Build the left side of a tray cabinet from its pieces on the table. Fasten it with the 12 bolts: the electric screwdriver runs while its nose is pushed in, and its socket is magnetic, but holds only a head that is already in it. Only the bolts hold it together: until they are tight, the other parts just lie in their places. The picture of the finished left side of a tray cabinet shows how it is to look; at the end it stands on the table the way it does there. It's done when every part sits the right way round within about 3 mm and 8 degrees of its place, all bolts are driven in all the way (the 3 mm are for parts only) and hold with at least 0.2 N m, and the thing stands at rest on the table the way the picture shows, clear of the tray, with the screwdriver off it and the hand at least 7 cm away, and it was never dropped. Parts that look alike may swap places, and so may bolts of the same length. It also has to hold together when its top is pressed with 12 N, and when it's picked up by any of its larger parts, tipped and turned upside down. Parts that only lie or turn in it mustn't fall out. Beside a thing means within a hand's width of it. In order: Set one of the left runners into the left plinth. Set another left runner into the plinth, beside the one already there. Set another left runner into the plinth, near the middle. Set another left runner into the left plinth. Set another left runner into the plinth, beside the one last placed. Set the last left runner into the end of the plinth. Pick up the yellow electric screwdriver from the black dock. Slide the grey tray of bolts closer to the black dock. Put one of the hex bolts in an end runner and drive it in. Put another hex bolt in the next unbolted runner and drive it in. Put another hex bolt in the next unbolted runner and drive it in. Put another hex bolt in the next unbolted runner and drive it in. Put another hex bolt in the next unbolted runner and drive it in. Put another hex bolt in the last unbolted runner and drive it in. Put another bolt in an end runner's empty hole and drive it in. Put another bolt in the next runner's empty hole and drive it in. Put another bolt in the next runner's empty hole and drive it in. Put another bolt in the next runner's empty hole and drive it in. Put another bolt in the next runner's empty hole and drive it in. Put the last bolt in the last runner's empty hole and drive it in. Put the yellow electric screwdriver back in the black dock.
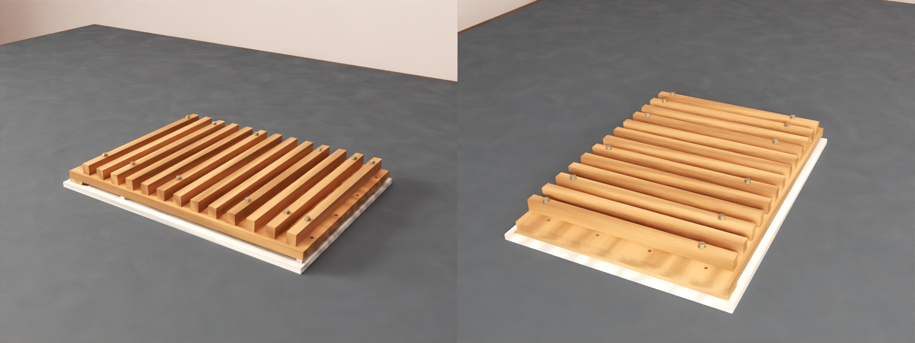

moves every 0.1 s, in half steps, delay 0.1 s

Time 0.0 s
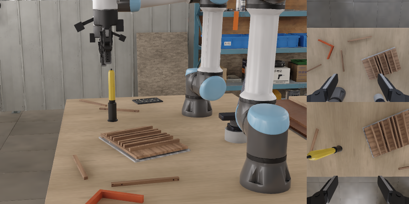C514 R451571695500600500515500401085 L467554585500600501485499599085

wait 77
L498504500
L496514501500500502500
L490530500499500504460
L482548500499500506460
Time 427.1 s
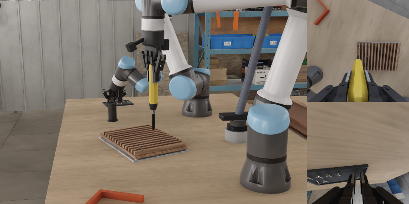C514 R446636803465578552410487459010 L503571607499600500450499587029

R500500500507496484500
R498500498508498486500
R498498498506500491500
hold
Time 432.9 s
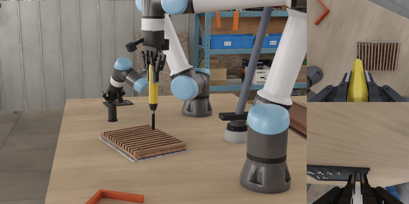C514 R446637802471579555411500454010 L503571607499600500450499587029

R500506500498500498497
R500502500
hold
R500506500500500500500
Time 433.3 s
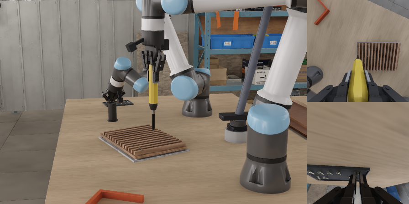C514 R446637802472579555411500454006 L503571607499600500450499587029

hold
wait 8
R500502500
R500496500
R499486496
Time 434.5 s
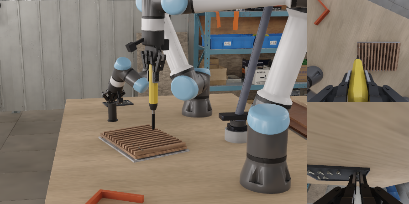C514 R446637802472579555411500454006 L503571607499600500450499587029

R498474488499498496500
R495468473500496492500
R493470453501492485500
R493474432502488477500
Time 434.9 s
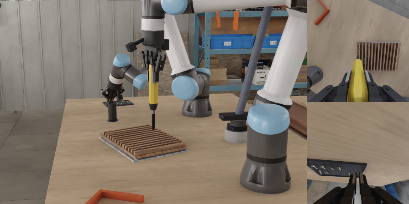C514 R445633799473580554412503453006 L503571607499600500450499587029

R491482414503484473500
R489488402502482469500
R488492398500482467500
R488490394498482468500
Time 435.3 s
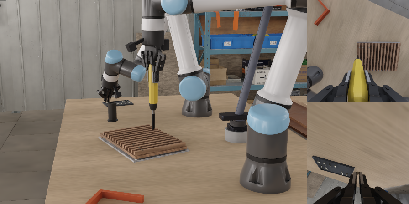C514 R443629782483583554420520444006 L503571607499600500450499587029

R487490392498480468500
R487490392496480468500
R492492396495480466500
R492492398493480467500
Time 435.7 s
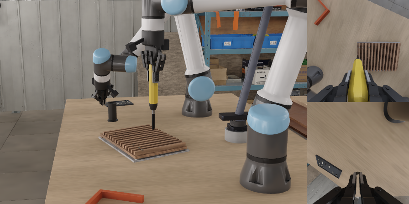C514 R441627758495585552436537433006 L503571607499600500450499587029

R489492394494480469500
R488492394494482469500
R488492396492482469500
R492494396490480467500
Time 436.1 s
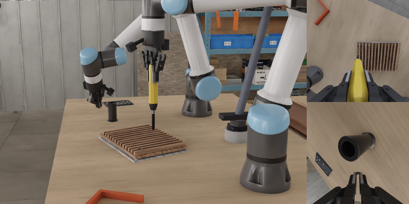C514 R439625735508586550457548424006 L503571607499600500450499587029

R500496398490480467500
R513496400490482469500
R526494401488482470500
R534494404488482468500
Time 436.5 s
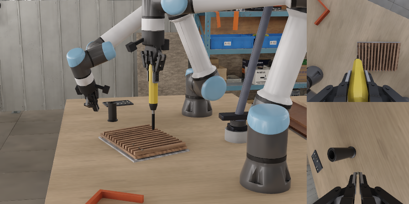C514 R440623713521586547481551416006 L503571607499600500450499587029

R538496403488482468500
R540498404486482468500
R540500404486482468500
R540502404484482471500
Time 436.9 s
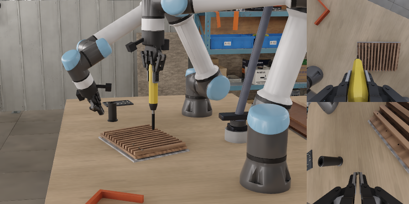C514 R448621691534583544506545411006 L503571607499600500450499587029

R542502400484482469500
R540498403484484469500
R540498403482484471500
R540496403482484471500
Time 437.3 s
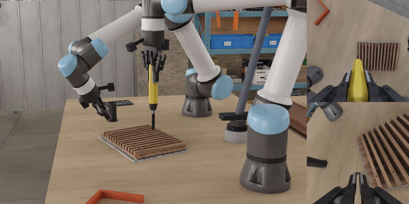C514 R457621670546579541527532409006 L503571607499600500450499587029

R542496404482486469500
R540500411482488471500
R535508418481488475500
R526516436484490481500
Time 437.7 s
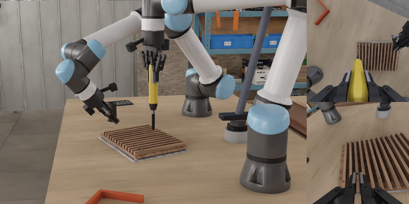C514 R467619649556573538543513411006 L503571607499600500450499587029

R519522451489494484500
R511522471494498489500
R502518489
R497512496
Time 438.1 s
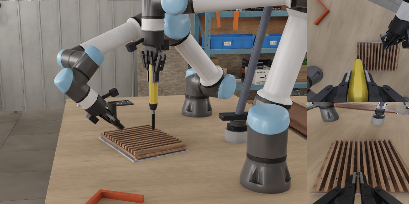C514 R472623639562569536550501413006 L503571607499600500450499587029

hold
R500502500
R500502500
hold
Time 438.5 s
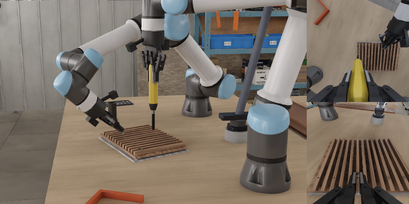C514 R471624638563569536549500413006 L503571607499600500450499587029

hold
hold
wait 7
R500500500498500500500
R500502500496500499500
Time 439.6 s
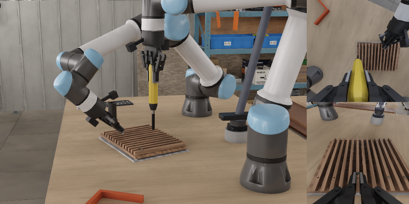C514 R471625638563569535549500413006 L503571607499600500450499587029

R498504498491500496500
R496508499489500494500
R496508499489500494500
R498504498493500495500
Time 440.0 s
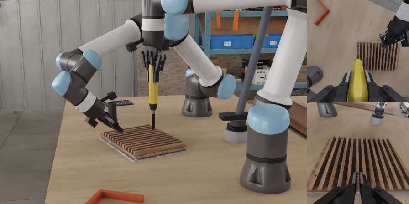C514 R471626638565569531549492413006 L503571607499600500450499587029

hold
hold
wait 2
R500502500
R502504500
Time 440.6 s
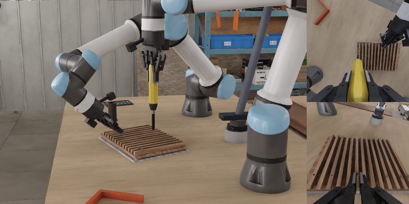C514 R471626638566569529549490413006 L503571607499600500450499587029

R502506500
R502506500
R500504500
R500502498
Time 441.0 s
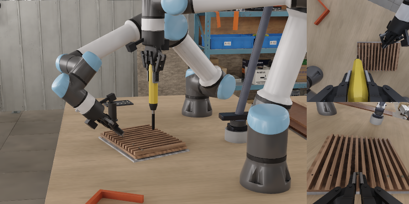C514 R471627638566569529549490413006 L503571607499600500450499587029

hold
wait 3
R500500502
R500500502500500502500
hold
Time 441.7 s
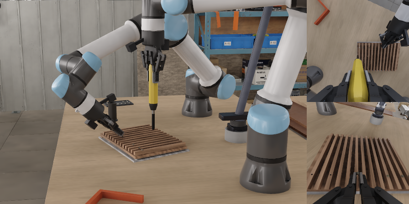C514 R471627638566569529549490413006 L503571607499600500450499587029

hold
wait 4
R500502500
hold
R500504500
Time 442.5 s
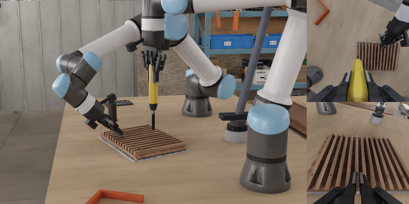C514 R471628638565570530549491413006 L503571607499600500450499587029

hold
R500504502
hold
R500504500
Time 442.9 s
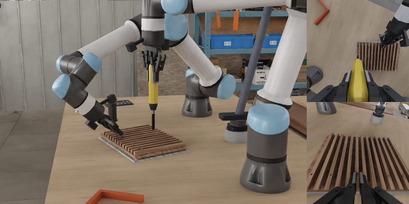C514 R471628638565570529549491413006 L503571607499600500450499587029

hold
hold
hold
hold
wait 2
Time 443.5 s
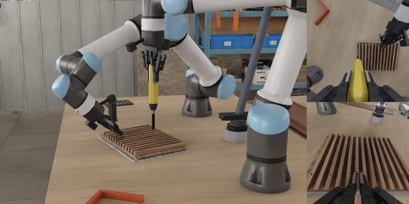C514 R471628638566569530549491413006 L503571607499600500450499587029

R500502500
R500498500
R500496500
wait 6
R500500498502500500500
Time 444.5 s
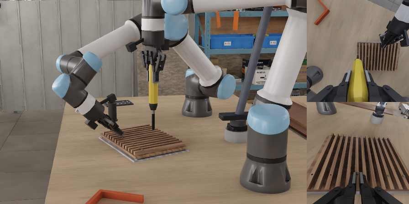C514 R471628638565570530549491413006 L503571607499600500450499587029

hold
R500500500
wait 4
R500502500
hold
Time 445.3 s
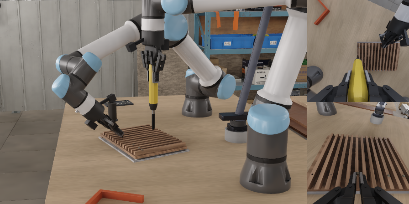C514 R471628638566569530549491413006 L503571607499600500450499587029

R500502500
R500502500
R500504500
hold
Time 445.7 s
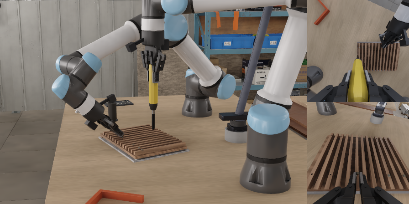C514 R471628638566569530549491413006 L503571607499600500450499587029

R500504500
hold
hold
hold
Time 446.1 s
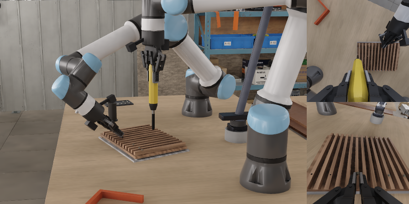C514 R471628638566569530549491413006 L503571607499600500450499587029

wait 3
R500502500
R500498500
R500492502500500502500
R503484504505500505500
R505480503509498506500
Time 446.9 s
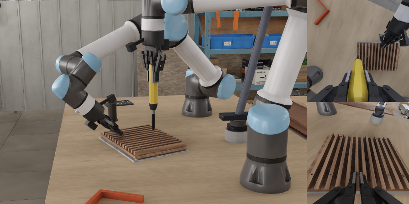C514 R471628638565569530549492413006 L503571607499600500450499587029

R505484503509498506500
R503488504507500505500
R500494502505500503500
R500498500
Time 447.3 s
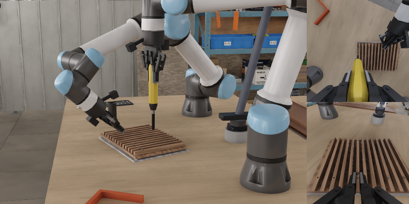C514 R472624639562570535550499413006 L503571607499600500450499587029

hold
hold
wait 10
R498502498495500497500
R496506499489500494500
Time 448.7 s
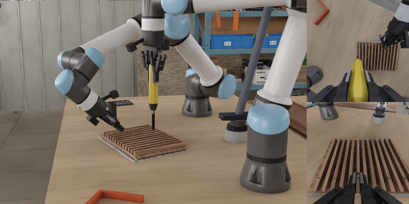C514 R472624639562570536550500413006 L503571607499600500450499587029

R496508499484500491500
R497508496484500491500
R497506496489500494500
hold
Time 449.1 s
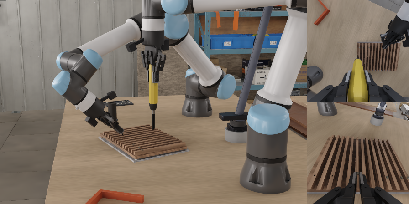C514 R471626638566570529550489414006 L503571607499600500450499587029

hold
hold
hold
R500502500
R500506502
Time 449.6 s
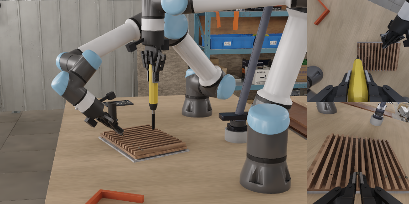C514 R471626638566570527549486414006 L503571607499600500450499587029

R500508502
R500508500
hold
R502502500
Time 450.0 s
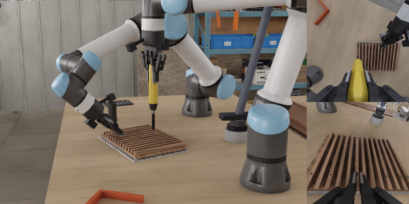C514 R471628638566570527549486414006 L503571607499600500450499587029

hold
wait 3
R500502500
hold
R500502500
